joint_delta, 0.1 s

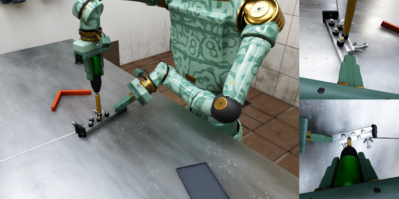R joints 113 12 -98 75 -112 106 103, 564 -38 191, -1 0 -100, 97 26 -1, 36. L joints 55 16 -88 112 13 -98 -71, 487 -38 33, 84 -23 -48, -26 -96 0, 0. Torso joints 237. Base. Camera 951 760 613, -52 -68 -51, -79 61 0

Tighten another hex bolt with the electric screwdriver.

R494498497496498497500490 L500500499493509505497500 B500500500
